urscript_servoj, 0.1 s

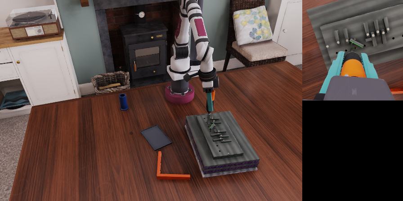R joints 5 16 109 -5 61 -92, 375 4 956, 8 16 -98, 89 -45 0, 30. Camera 1127 -416 1604, -79 17 -59, 25 97 -5
servoj([0.0934, 0.2727, 1.9062, -0.0791, 1.0583, -1.6006])
rq_move(161)

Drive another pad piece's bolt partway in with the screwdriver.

servoj([0.0912, 0.2563, 1.8873, -0.0974, 1.1007, -1.6039])
rq_move(255)
